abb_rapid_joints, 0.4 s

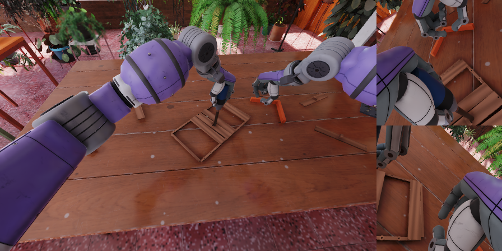R joints 118 68 -94 102 70 -50 29, 572 -297 133, 0 0 -100, 98 21 0, 5, tips 17 33 107, 18 61 108, 7 44 74, -10 40 66. L joints 100 2 -64 73 61 -71 2, 568 -148 144, -1 3 -100, -50 86 3, 27, tips 16 -24 124, 22 -67 125, 4 -64 123, -12 -66 122. Torso joints 369. Base. Head -5 50. Camera 181 -6 484, 64 -5 -77, -8 -100 0
T_ROB_R: MoveAbsJ [117.5,68.1,-93.7,102.4,70.0,-50.1,29.4], vmax, fine, tool0;
T_ROB_R: g_MoveTo 4.8;
T_ROB_R: Set_thumb [17.2,32.7,106.5];
T_ROB_R: Set_index [18.2,61.2,108.3];
T_ROB_R: Set_middle [6.6,43.9,73.9];
T_ROB_R: Set_ring [-9.9,40.2,66.1];
T_ROB_L: MoveAbsJ [100.5,2.4,-63.9,72.9,60.7,-71.0,1.8], vmax, fine, tool0;
T_ROB_L: g_MoveTo 26.6;
T_ROB_L: Set_thumb [15.9,-24.3,123.9];
T_ROB_L: Set_index [21.6,-67.3,124.6];
T_ROB_L: Set_middle [4.4,-64.5,123.3];
T_ROB_L: Set_ring [-12.2,-65.9,121.7];
Set_torso [369.0];
Set_base [0.0,0.0,0.0];
Set_head [-4.8,50.0];

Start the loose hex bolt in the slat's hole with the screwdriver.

T_ROB_R: MoveAbsJ [117.5,68.2,-93.7,102.4,70.0,-50.1,29.4], vmax, fine, tool0;
T_ROB_R: g_MoveTo 4.5;
T_ROB_R: Set_thumb [17.3,33.0,106.9];
T_ROB_R: Set_index [18.1,61.2,108.2];
T_ROB_R: Set_middle [6.6,44.0,74.1];
T_ROB_R: Set_ring [-9.9,40.3,65.6];
T_ROB_L: MoveAbsJ [101.1,2.2,-63.6,73.3,60.9,-71.7,2.2], vmax, fine, tool0;
T_ROB_L: g_MoveTo 11.9;
T_ROB_L: Set_thumb [19.3,-51.2,114.8];
T_ROB_L: Set_index [19.8,-50.8,119.5];
T_ROB_L: Set_middle [3.8,-61.6,122.2];
T_ROB_L: Set_ring [-12.2,-65.8,121.7];
Set_head [-4.9,50.0];
